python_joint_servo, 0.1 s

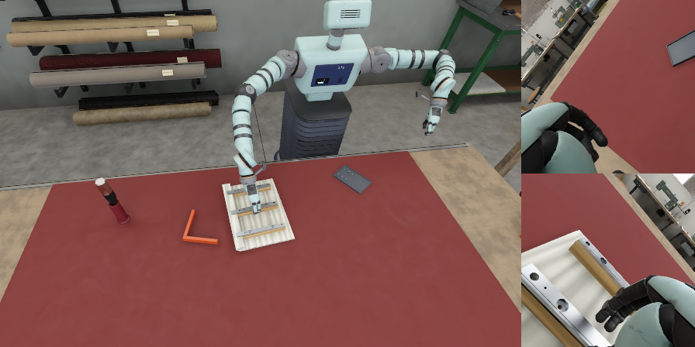R joints 86 66 -101 52 133 -33 -7, 683 -447 43, 1 1 -100, 99 11 1, 24, tips 12 21 104, 20 58 106, 6 58 105. L joints 18 92 1 122 101 -68 39, 469 342 172, 0 0 -100, -94 35 0, 18, tips 14 -18 90, 14 -61 91, 5 -36 62. Torso joints 174. Base. Camera 1328 -528 981, -66 10 -75, 14 99 1
right.servo_j([1.504, 1.151, -1.758, 0.902, 2.326, -0.577, -0.119])
right.gripper.move(0.024)
right.move_thumb(0.012, 0.021, 0.104)
right.move_index(0.020, 0.058, 0.106)
right.move_middle(0.006, 0.058, 0.105)
left.servo_j([0.307, 1.598, 0.011, 2.130, 1.756, -1.192, 0.675])
left.gripper.move(0.018)
left.move_thumb(0.014, -0.018, 0.090)
left.move_index(0.014, -0.061, 0.091)
left.move_middle(0.005, -0.036, 0.062)
torso.move(0.174)
base.move(0.000, 0.000, 0.000)

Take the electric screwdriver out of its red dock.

right.servo_j([1.501, 1.144, -1.748, 0.884, 2.334, -0.588, -0.128])
right.move_index(0.020, 0.057, 0.105)
right.move_middle(0.006, 0.057, 0.105)
left.servo_j([0.308, 1.598, 0.010, 2.130, 1.757, -1.192, 0.675])
left.move_index(0.014, -0.060, 0.091)
